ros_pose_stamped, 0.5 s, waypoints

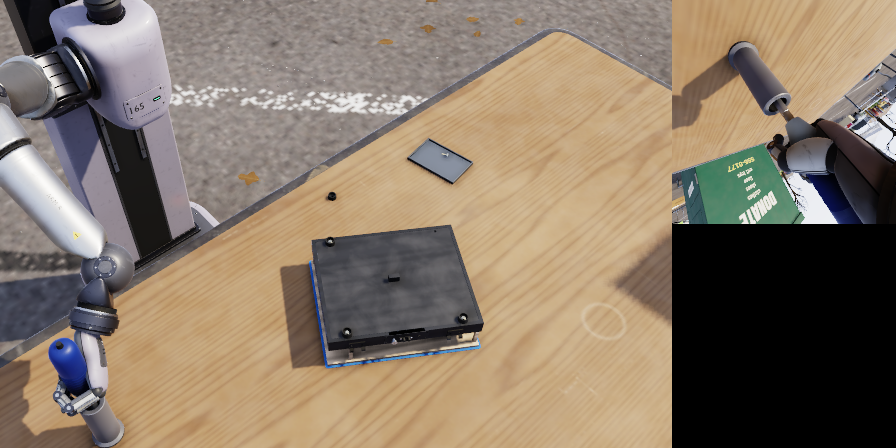R 595 -433 914, -4 -96 -27, 87 10 -47, 0, tips 33 51 87, 17 32 66, 5 31 65, -8 28 62. Base. Camera 1147 -422 1788, -48 43 -77, 66 75 1
pose: {position: {x: 0.5953, y: -0.4334, z: 0.9136}, orientation: {x: 0.415, y: 0.680, z: -0.528, w: 0.294}}
gripper: {position: 0.0000}
thumb: {thumb_x: 0.0327, thumb_y: 0.0513, thumb_z: 0.0872}
index: {index_x: 0.0172, index_y: 0.0323, index_z: 0.0658}
middle: {middle_x: 0.0045, middle_y: 0.0307, middle_z: 0.0654}
ring: {ring_x: -0.0078, ring_y: 0.0276, ring_z: 0.0615}
base: {forward: 0.0000, left: 0.0000, turn_left: 0.000}

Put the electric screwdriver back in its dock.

pose: {position: {x: 0.5925, y: -0.4336, z: 0.8936}, orientation: {x: 0.419, y: 0.681, z: -0.525, w: 0.291}}
thumb: {thumb_x: 0.0282, thumb_y: 0.0626, thumb_z: 0.0807}
index: {index_x: 0.0168, index_y: 0.0383, index_z: 0.0429}
middle: {middle_x: 0.0057, middle_y: 0.0358, middle_z: 0.0415}
ring: {ring_x: -0.0078, ring_y: 0.0357, ring_z: 0.0376}
